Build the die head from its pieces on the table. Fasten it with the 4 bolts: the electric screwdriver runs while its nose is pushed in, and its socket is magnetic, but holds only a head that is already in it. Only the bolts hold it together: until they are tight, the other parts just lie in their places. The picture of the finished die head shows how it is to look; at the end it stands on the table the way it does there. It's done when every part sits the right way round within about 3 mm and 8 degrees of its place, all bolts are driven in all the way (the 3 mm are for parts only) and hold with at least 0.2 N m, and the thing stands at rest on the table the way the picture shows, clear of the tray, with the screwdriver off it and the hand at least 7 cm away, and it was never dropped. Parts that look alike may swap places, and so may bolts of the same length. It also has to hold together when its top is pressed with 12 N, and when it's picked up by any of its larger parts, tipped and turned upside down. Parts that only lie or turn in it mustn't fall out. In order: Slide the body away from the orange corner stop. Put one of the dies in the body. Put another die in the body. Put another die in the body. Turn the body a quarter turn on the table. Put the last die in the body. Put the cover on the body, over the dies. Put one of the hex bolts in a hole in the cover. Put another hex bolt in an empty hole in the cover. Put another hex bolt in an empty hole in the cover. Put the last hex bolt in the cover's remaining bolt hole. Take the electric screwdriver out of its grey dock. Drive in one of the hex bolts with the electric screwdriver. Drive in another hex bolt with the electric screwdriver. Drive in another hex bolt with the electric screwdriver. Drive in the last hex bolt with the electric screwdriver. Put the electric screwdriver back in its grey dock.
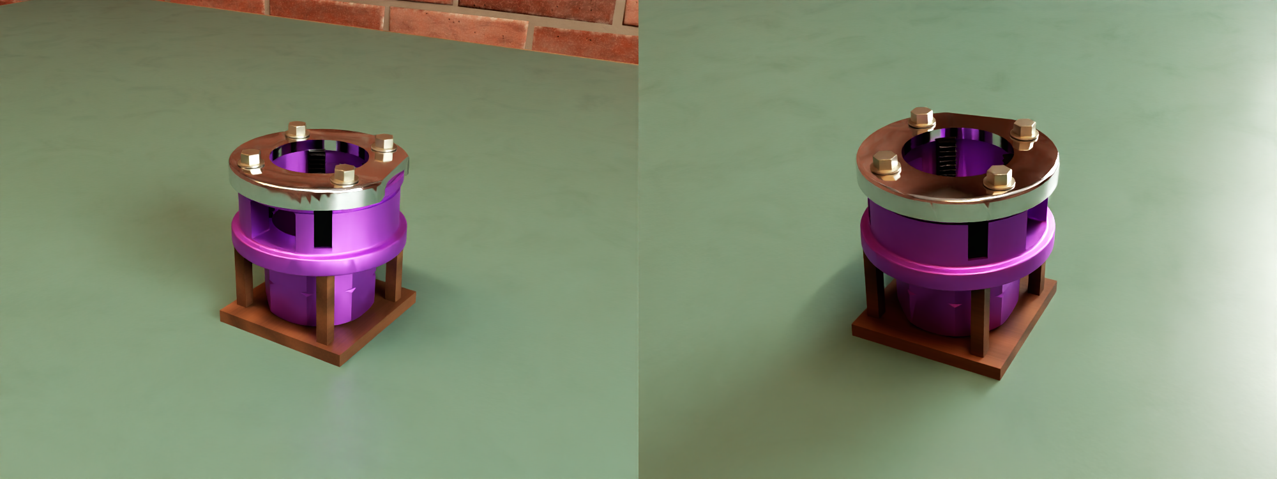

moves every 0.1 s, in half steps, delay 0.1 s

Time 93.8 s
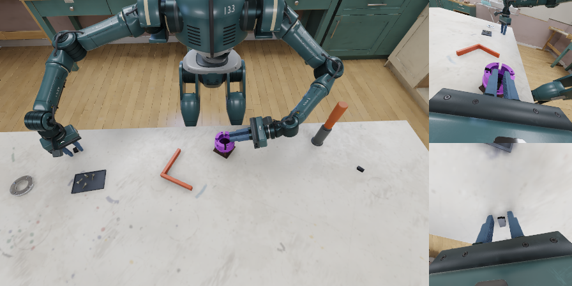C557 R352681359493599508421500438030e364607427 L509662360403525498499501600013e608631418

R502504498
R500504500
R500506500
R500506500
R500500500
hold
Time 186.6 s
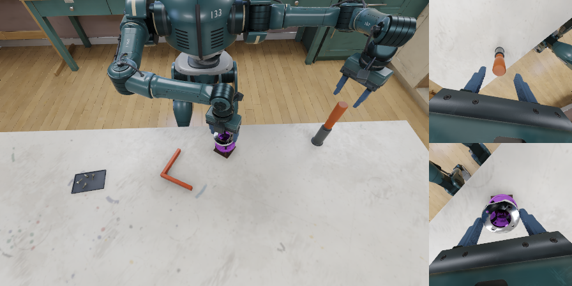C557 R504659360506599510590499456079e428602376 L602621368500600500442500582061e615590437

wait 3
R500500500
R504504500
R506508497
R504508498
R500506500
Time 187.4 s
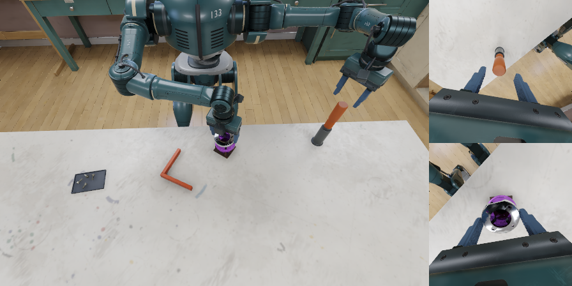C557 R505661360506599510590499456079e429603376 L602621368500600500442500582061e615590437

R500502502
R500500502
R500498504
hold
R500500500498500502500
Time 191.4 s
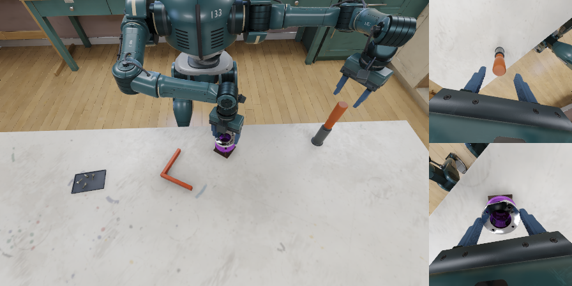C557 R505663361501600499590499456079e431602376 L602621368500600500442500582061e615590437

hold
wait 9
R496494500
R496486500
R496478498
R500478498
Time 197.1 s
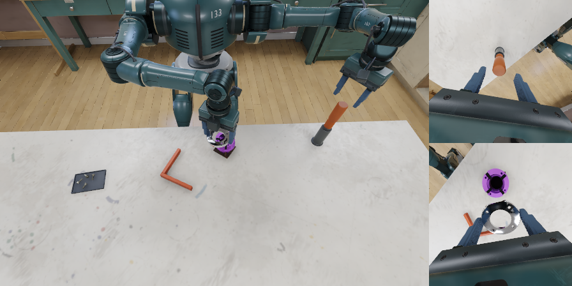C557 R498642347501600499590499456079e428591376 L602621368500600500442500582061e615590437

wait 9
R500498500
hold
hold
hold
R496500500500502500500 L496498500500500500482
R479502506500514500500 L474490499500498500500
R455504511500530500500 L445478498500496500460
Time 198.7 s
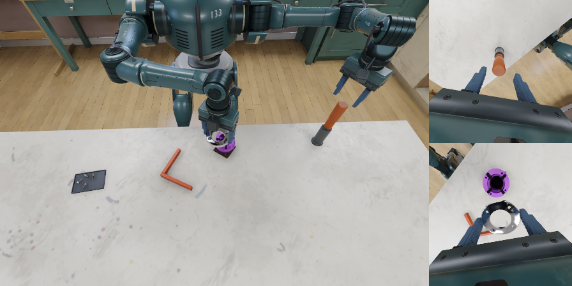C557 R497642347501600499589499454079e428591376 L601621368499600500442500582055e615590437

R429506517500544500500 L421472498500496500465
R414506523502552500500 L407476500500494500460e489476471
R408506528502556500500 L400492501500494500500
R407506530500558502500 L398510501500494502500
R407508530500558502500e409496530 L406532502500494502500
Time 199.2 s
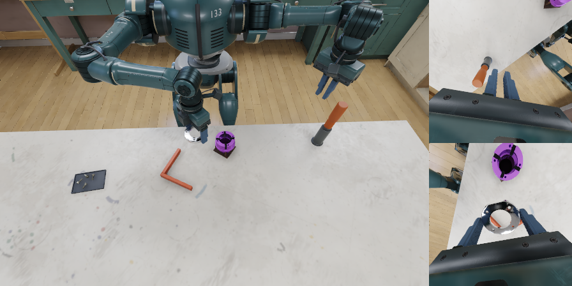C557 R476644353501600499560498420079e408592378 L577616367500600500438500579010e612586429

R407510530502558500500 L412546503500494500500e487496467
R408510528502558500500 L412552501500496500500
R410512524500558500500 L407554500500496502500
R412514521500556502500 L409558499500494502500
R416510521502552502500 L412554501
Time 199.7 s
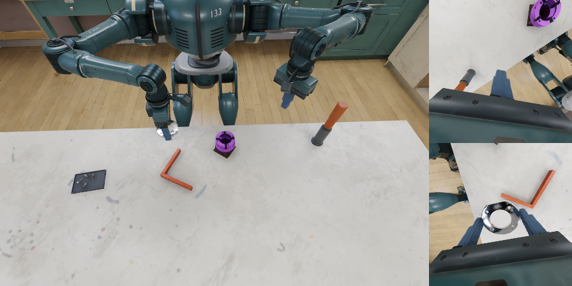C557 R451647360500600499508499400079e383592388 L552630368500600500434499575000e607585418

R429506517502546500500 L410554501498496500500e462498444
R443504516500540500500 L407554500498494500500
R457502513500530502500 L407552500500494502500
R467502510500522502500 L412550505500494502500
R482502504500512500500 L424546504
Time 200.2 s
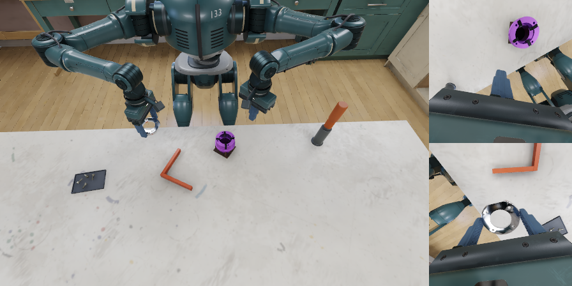C557 R434649365499600499471499404079e369593400 L527644368500600500430499572000e595586402

L436538501500498500500
R500500500 L452530499500496502500
L464522500
L480512500
hold
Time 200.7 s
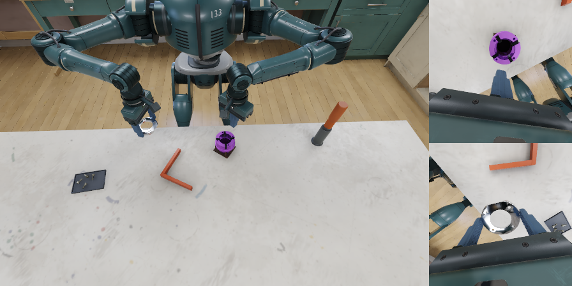C557 R433649365500600499468499405079e367594402 L512653369499600500428499570000e583589390

hold
hold
hold
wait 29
R502498500 L500498500500500500509
R518496496500490500500 L514488501e509486509
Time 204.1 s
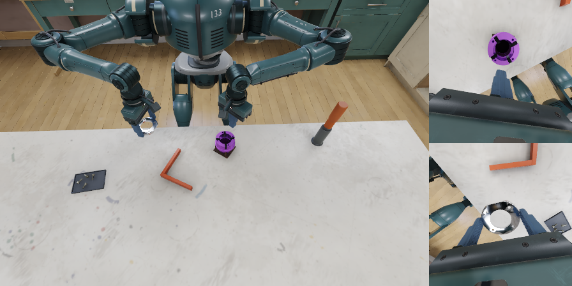C557 R433649365500600499468499405079e367594402 L512653369499600500429499570000e583589390

R539492490500476500500 L532474501500502500520
R562490481500460500500 L550458501
R582490473500448500500 L562446499500504500517
R590490472500444500500 L568438497
R590486474500442500500e577488450 L570436497500504498516
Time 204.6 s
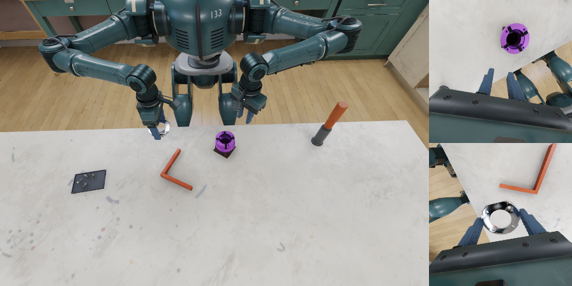C557 R448647360499600500501500400079e377593392 L524643368499600500430499572032e591585397

R588488477498442500500 L570434497500506498500
R590490476498442498500 L572434496500504500514
R592490478500440498500 L574438498502504500500
R590488480500440500500 L578446498502504500508e531490547
R588490477500444500500 L586456499500504498500
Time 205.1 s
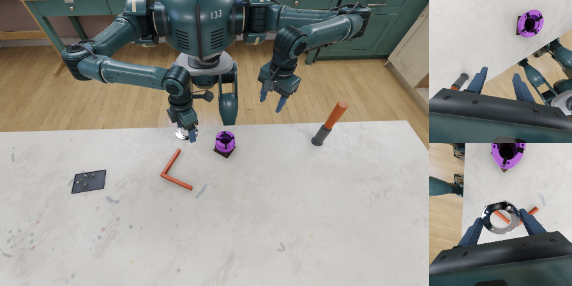C557 R473644354500600500554500416079e400592380 L544625368499600500433499575059e602583411

R586492473498446498500 L595468500500506498500
R576494476498452498500 L599482500500506500500
R564494479498458500500 L599494500500504500500
R551494485500466500500 L597500502500506498500
R539494488500476498500 L595502502500506498500
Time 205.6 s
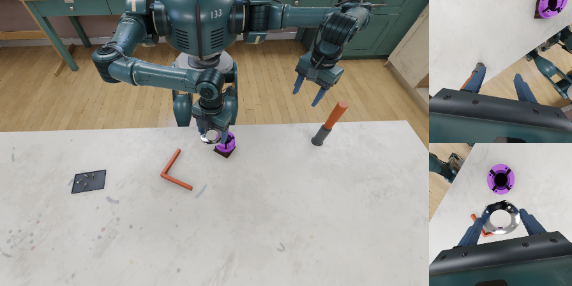C557 R495642348500600500587500451079e426591376 L573619368499600500438499578061e612586428

R523496494500486498500 L593504500500504500500
R510498497 L591506501500504500500
R502500500 L580506500500504498500
L570506499500504498500
L554504500500504498500
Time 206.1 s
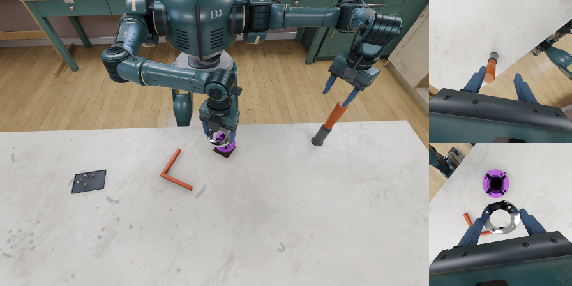C557 R499642347501600499590499457079e429591376 L596621368499600500441499581061e614590436

L540502502
L524500501
hold
hold
L498500500500502500500
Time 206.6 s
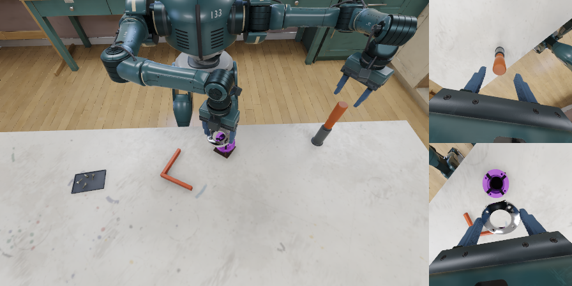C557 R499642347501600499590499457079e429591376 L602621368499600500442500581061e615591437

hold
hold
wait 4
R503508510502500500500
R511524525506500497500
R516536537510500495500
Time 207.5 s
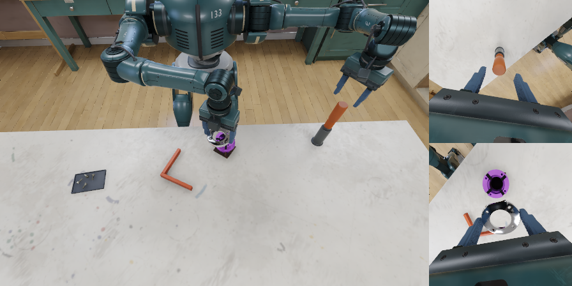C557 R499643348501600501590499457079e429592376 L602621368499600500442500582061e615591437

R518542540514500495500
R518544540513500493500
R520546540511500493500
R515544531510500495500
R508538517508500497500
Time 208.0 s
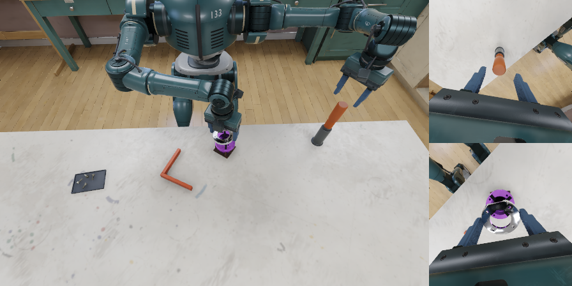C557 R504654358506599510590499457079e429600376 L602621368499600500442500582061e615591437

R502526504
R500512500
hold
hold
hold
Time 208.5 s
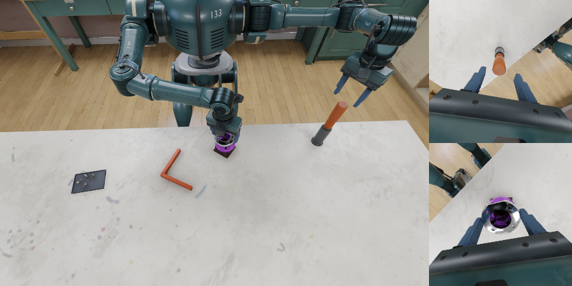C557 R505660360508599514590499457079e429603376 L602621368499600500442500582061e615591437

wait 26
R500502500
R502506498
R502508498
R500506500
R498504500
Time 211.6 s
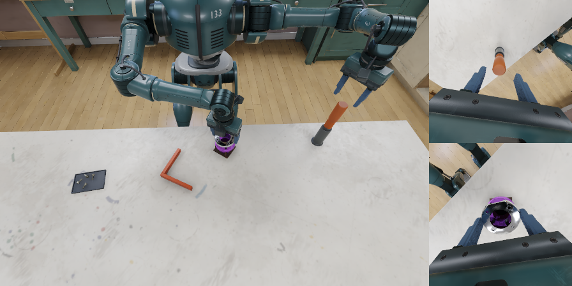C557 R505661360508599514590499457079e429604376 L602621368499600500442500582061e615591437

R500502500
R502500502
R503500506
hold
R500500502498500500500
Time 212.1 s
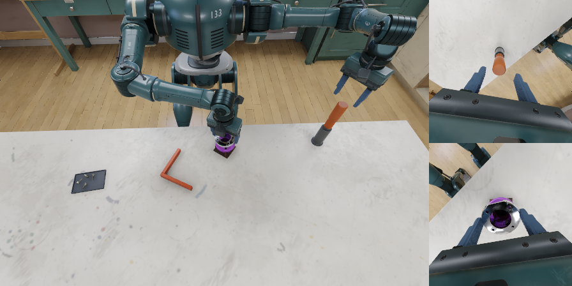C557 R505662360508599513590499457079e429604376 L602621368499600500442500582061e615591437

R502500502496500502500
R502502502492500503500
R502504502490500505500
R500504502490498505500
R500504502492500503500
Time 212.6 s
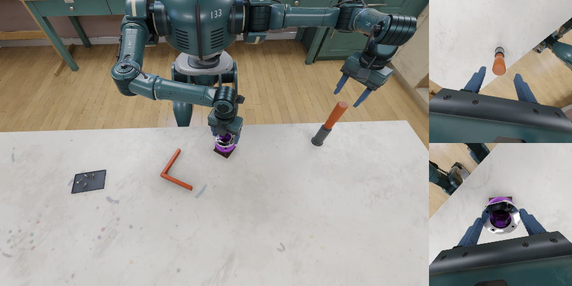C557 R505663360504600507590499457079e430603376 L602621368499600500442500582061e615591437

R500504502494500503500
R500504502 L500500500
R502504502
R502504502
R500506502
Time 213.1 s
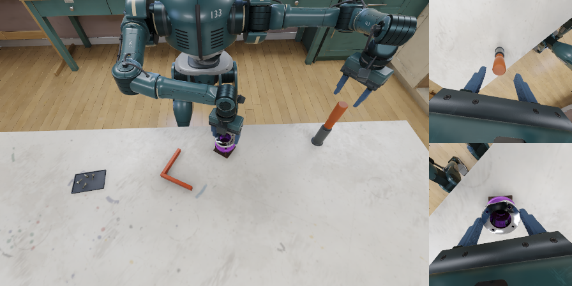C557 R505664360502600503590499457079e431602376 L602621368499600500442500582061e615591437

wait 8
R500506502500500498515
hold
hold
hold
hold
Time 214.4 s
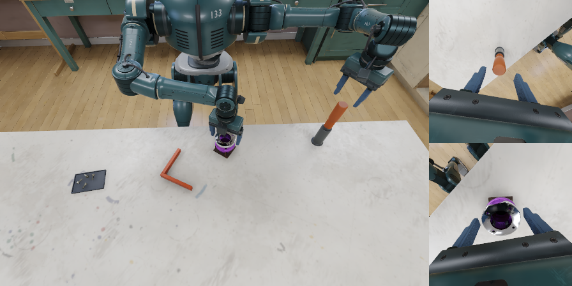C557 R505664361503600503590499457094e431603376 L602621368499600500442500582061e615591437

hold
hold
hold
R500500500
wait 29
R500490500500502500500
R496468498500508502500
R479454494500514502494
R446460484500522500500
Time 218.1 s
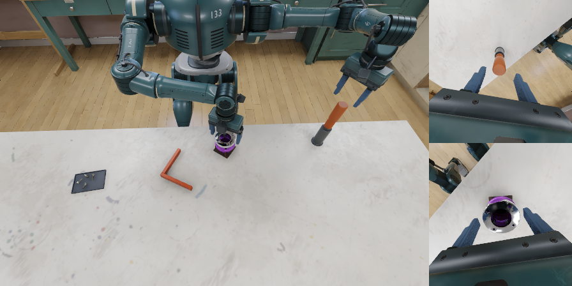C557 R505661361502600503589499455094e430601376 L602621368499600500442500582061e615591437

R417474477500526500488
R407490476500524502500
R407500476500522502494
R405502476500522502500
R403500478500522502494
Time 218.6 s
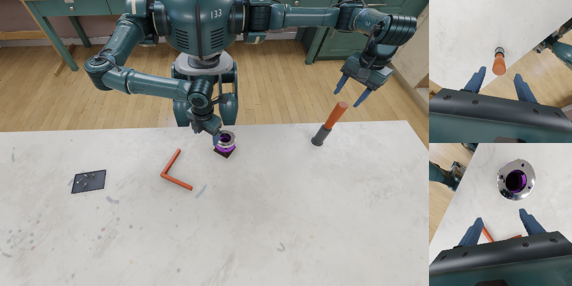C557 R484655355502600502577500437076e411598377 L602621368499600500442500582061e615591437

R405498480500520502500
R405498480500520502494
R405502476500520502500
R405504474500522502494
R405504476500522502500e441494532
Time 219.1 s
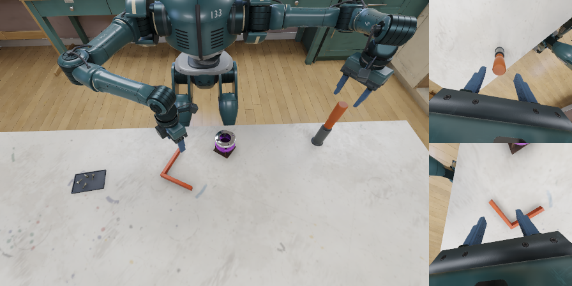C557 R458655349502600502563500422064e391598384 L602621368499600500442500582061e615591437

R405500476498520502494
R405498474498520500500
R405502472500520500494
R405504474500522502500
R403504478498522502494
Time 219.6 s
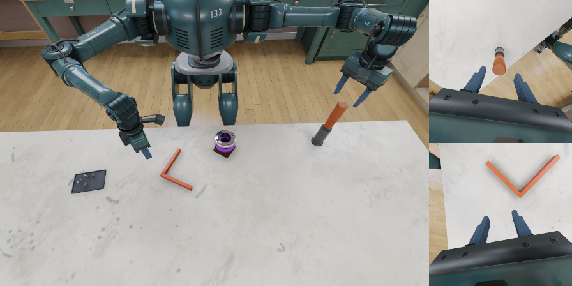C557 R432656342501600501547500412046e376597393 L602621368499600500442500582061e615591437

R403500476498520502500
R403498474500520500494 L500500500
R403498476500520500500
R401500480498520502494
R403500478498522502500
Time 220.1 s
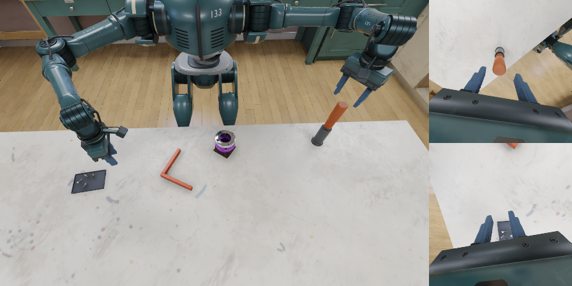C557 R402656334501600500526500403030e367598402 L602621368499600500442500582061e615591437

R405500476500522502497
R407502478500520502500
R413506479498516500500e498496502
R426510482498514500500
R440512484498512502500
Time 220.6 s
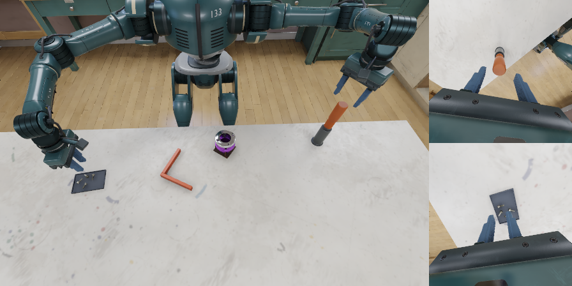C557 R379656329500600500509500400025e365598403 L602621368499600500442500582061e615590437

R452512487500508502500
R467508491500506500503
R483504496
R496500498498500502496
hold
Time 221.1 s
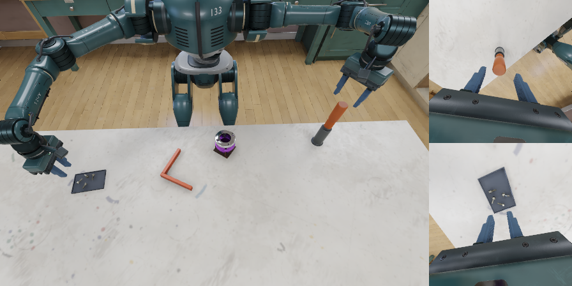C557 R367659326500600499502499400028e367599402 L602621368499600500442500582061e615589438

R500500500500500500500
hold
hold
hold
hold
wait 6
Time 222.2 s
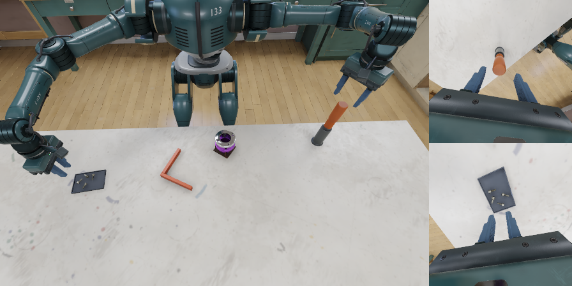C557 R367659326499600499502499400024e367599402 L602621368499600500442500582061e615589437

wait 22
R504504496500486500500
R507512491500466500500
R509520487500446500500
R508524485500432500500
R510524483500426500500
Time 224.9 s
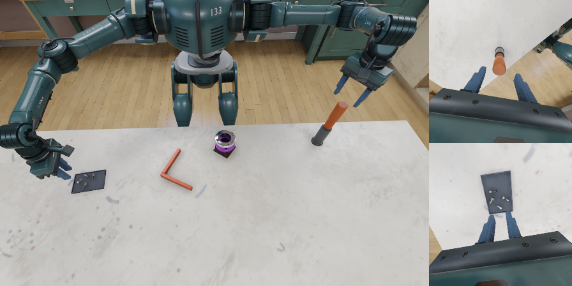C557 R369662324500600499532499405024e369600400 L602621368499600500442500582061e615589437

R510524483500426500500
R510524485500434500500
R511524487500444500500
R509524487500454500500
R505522489500466500500
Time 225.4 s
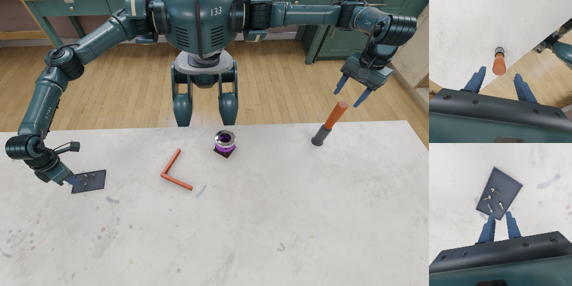C557 R372669320500600499583499444024e375604394 L602621368499600500442500582061e615589437

R503514494498480500500
R502506498498492500500
hold
hold
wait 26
R503504508500500500497
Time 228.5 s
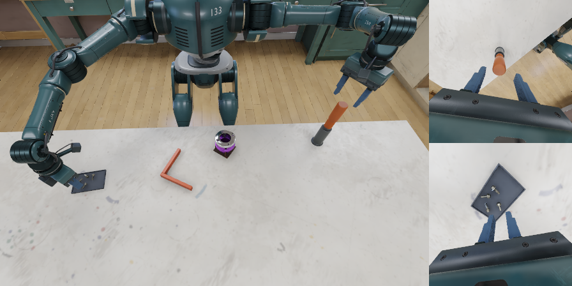C557 R373671319501600499588499452024e376605394 L602621368499600500442500582061e615589437

R512512523500498500507
R515520531
R510526523
R505528512
R501522506
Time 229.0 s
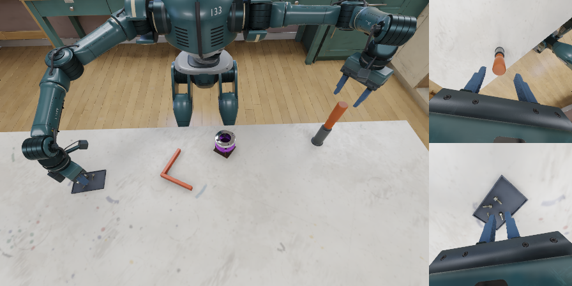C557 R375675324500600498588499453021e371606398 L602621368499600500442500582061e615589437

R498514500
R500508500
R502506500
R500506500
R500506498
